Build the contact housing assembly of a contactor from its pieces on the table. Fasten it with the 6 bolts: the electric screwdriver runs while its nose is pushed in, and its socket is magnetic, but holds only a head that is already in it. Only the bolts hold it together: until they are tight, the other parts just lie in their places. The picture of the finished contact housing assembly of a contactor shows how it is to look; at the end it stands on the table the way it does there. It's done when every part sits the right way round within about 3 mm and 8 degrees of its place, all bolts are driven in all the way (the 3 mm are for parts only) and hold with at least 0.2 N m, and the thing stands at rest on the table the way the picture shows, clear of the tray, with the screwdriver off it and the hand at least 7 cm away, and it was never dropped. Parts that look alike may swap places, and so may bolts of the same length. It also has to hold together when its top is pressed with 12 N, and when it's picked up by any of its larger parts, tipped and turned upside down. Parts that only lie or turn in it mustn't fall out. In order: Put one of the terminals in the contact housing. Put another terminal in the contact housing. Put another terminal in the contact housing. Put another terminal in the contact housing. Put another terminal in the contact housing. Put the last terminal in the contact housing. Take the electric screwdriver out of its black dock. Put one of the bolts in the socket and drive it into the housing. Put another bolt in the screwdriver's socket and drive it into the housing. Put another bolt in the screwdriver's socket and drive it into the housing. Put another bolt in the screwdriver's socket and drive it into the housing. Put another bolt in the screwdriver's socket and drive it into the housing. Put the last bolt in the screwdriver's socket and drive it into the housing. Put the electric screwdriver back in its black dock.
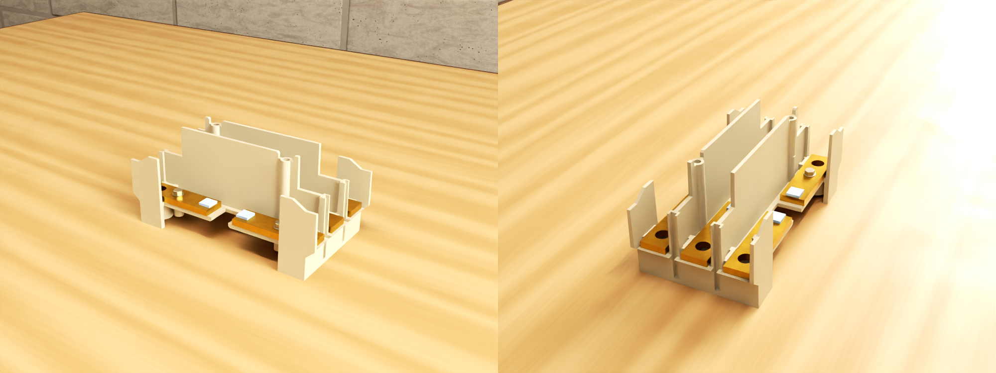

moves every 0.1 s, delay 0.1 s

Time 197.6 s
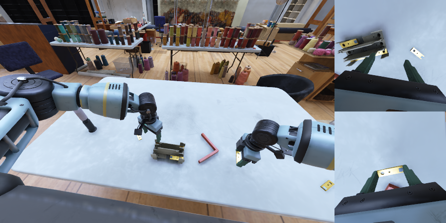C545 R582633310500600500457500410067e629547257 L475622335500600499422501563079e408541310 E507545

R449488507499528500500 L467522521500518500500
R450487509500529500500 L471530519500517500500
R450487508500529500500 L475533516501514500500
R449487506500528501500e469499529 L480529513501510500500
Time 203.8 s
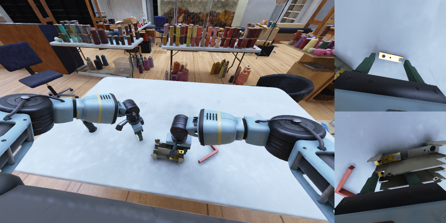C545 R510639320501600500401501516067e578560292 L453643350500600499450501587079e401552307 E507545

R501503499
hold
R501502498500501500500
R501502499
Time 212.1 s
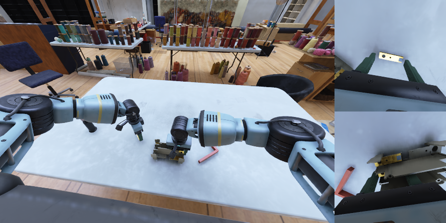C545 R511640320501600501401501517067e579561292 L453643350500600499450501587079e401552307 E507545

R500503500
R500502500
hold
hold
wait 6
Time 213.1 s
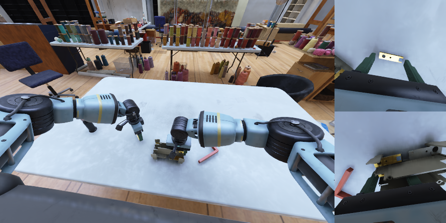C545 R511640320500600500401500517067e578562292 L453643350500600499450501587079e401552307 E507545

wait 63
R501501500500500499514
R501501501500500499509e498496502 L499503500
R500501501 L499506500
L498508501
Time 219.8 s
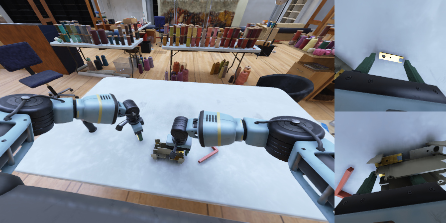C545 R511640320501600500401501517081e578561292 L453643350500600499450500587079e400553307 E507545

L498508501501500500478
R500498501 L499506500
R500494501
R499484501
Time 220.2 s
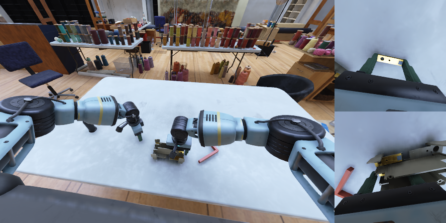C545 R511640320501600500401501517076e578560293 L452646350500600500450500586067e401554306 E507545

R499474500
R499467499
R501465498
R506470497500499500500 L500499499
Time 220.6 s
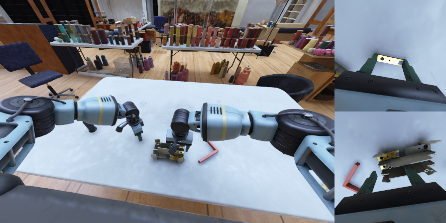C545 R511628320501600501401501517076e580555293 L452646350500600500450500586067e401554306 E507545

R513477497500498500503e515483498 L500495499500501500500
R525486495500497500500 L502487498500505500500
R536495492500497500500 L504481496500511500500
R545502489499496500500 L507478492500519500500e497485500
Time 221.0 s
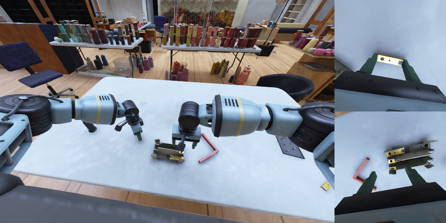C545 R517619318501600501401501514079e587548292 L453643349500600500453500588067e400552306 E507545

R549504489499495500500 L510478489499526500500
R550504490500495500500 L512480488499531500500
R550506489500496500500e540497473 L513483486500533500500
R549505490499496500500 L514481487500534500500
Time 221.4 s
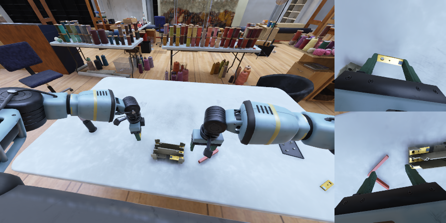C545 R540621313501600501400501507079e605548282 L457634345500600500494500600067e399547306 E507545

R549504491499495500500 L514480488500534500500
R549505490500495500500 L515481488500533500500e505487503
R549506488500495499500 L515483487500533500500
R549507488500495499500e527497465 L516486485499533500500
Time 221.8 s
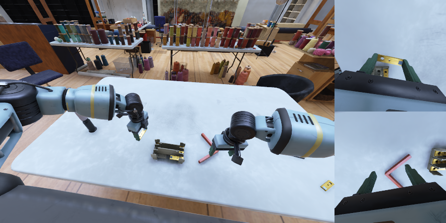C545 R561623309500600501400500500079e621547268 L463625339500600500543500590067e399542307 E507545

R549508488500496500500 L516490483499533500500
R550508489500496500500 L517495481500533500500
R550507488499495500500 L519499480500533500500
R549505489500495500500 L521500480500534500500
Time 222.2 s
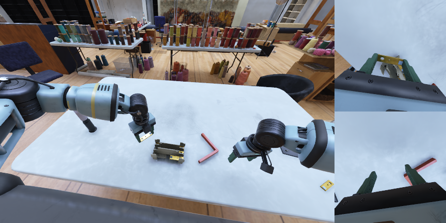C545 R583626304500600501400501493079e632547252 L470622332500600500581500558067e402540308 E507545

R549505490500496500500e513496467 L521501481500534500500
R550505491500496499500 L520501480500533500500
R551506491500495499500 L519500480500532500500
R551507489499495500500 L518501481499528500500e515498505
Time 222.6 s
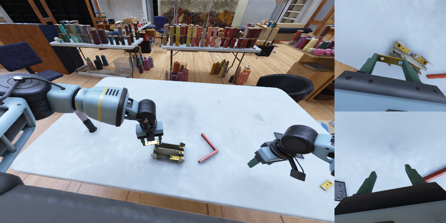C545 R604629300501600501401501486079e638546237 L479622323500600500599500512067e408540310 E507545

R550505490500495500500 L516502484500521500500
R550504490500495500500 L512504488500512500500
R551504489500496500500 L508503493500505500500
R550506489500496499500 L504502497
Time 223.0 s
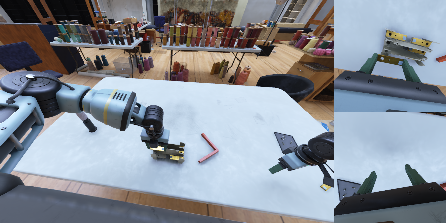C545 R626631295500600501402500478079e640546226 L485623317500600500599500485067e414540312 E507545

R547507489500495499500 L502501499
R546506489500495500500
R548505488500495500500
R549504488500495500500
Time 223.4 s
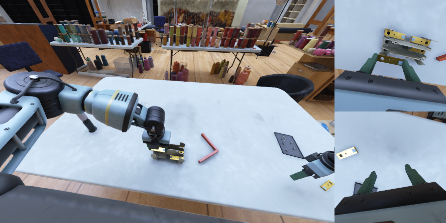C545 R647633290500600501404500472079e641546220 L486624316500600500599500484067e415540312 E507545

R550504487500495500500
R548505490500496499500e500499507
R545509493500496499500 L500500500500501500500
R537512496
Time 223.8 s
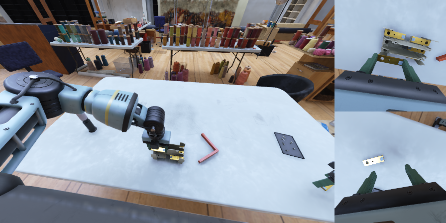C545 R668636285500600501406500465079e641546220 L486623316500600500599500484067e415540312 E507545

R527517494500498500500
R517514496
R510510498
R504506499500500499500
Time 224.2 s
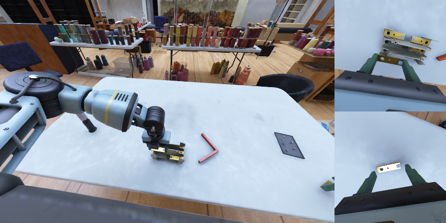C545 R678641283499600501407500463079e640549227 L486623316500600500599500484067e415540312 E507545

R501502500
hold
hold
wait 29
L500502500500499500500
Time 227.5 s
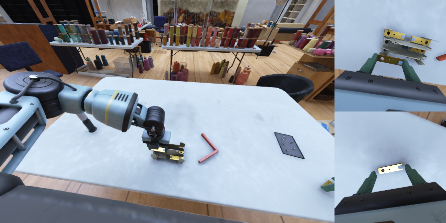C545 R679643283500600501407501463079e640550228 L486623316500600500599500484067e415540312 E507545

L501505500
L501509500
L500511500
L499511501
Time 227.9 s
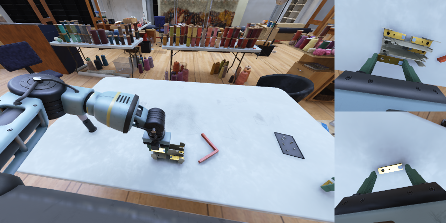C545 R679643283500600501407501463079e640550228 L487626316500600500599500484067e415541312 E507545

L500511501
L501510500
L500510500
L500512500
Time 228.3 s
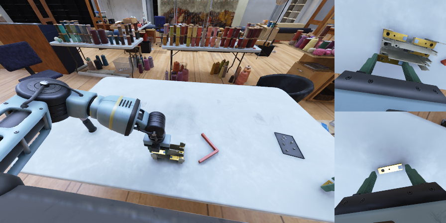C545 R679643283500600501407501463079e640550228 L487630316500600500599500484067e416544312 E507545

L500515499
L500515499
L500512500
L500509500
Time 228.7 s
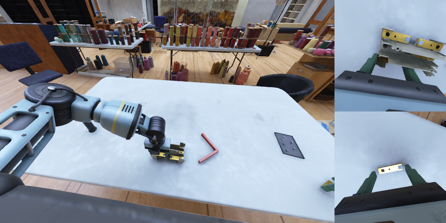C545 R679643283500600501407501463079e640550228 L487637316500600500599500484067e417548312 E507545

L500506499
L500504500
hold
L500500500
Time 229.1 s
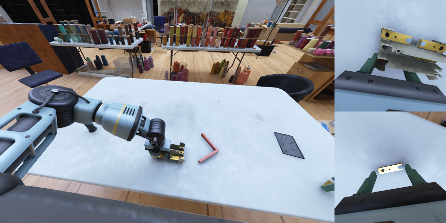C545 R679643283500600501407501463079e640550228 L487639316500600500599500484067e418550312 E507545

L500500499
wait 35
L500500499
L500502499
L500503500
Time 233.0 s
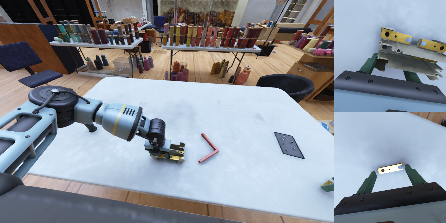C545 R679643283500600501407501463079e640550228 L487639316500600500599500484067e418550312 E507545

hold
L500501500
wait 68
E499500
E486500
E462501
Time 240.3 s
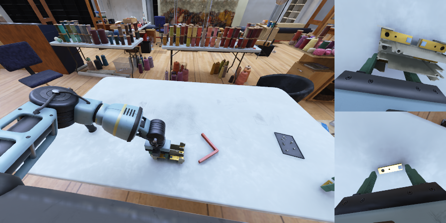C545 R679643283500600501407501463079e640550228 L487640316500600500599500484067e418550312 E507545

E439501
E432501
E449501
hold
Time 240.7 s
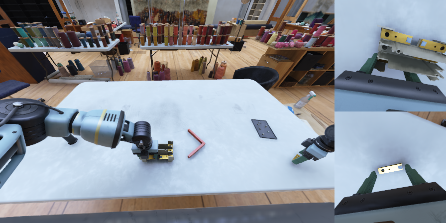C545 R665642319500600501417501445079e638550257 L470640312500600500600500505067e403550294 E496545

hold
hold
hold
hold
